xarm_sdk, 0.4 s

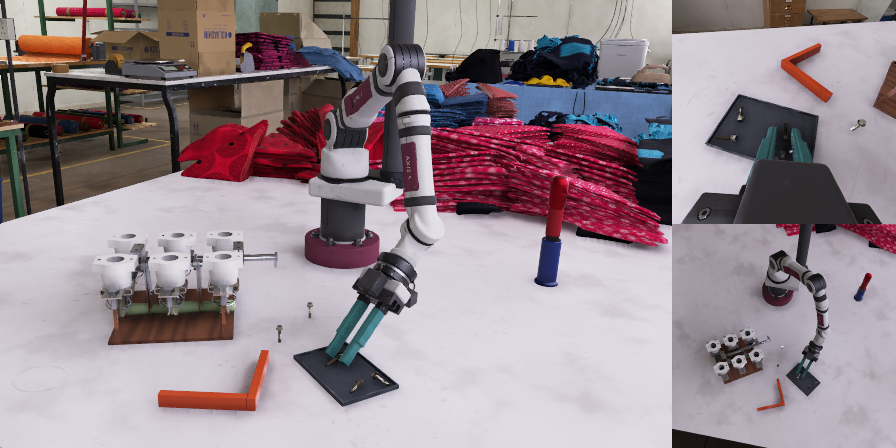R 437 199 18, 69 -27 -67, -37 -93 0, 21. Camera 1215 547 495, -87 -40 -30, -43 90 3
arm.set_servo_cartesian([436.6, 198.9, 18.2, 179.9, -47.9, -21.5])
arm.set_gripper_position(219)

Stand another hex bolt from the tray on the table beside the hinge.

arm.set_servo_cartesian([436.2, 198.7, 18.1, 179.9, -47.9, -21.4])
arm.set_gripper_position(0)
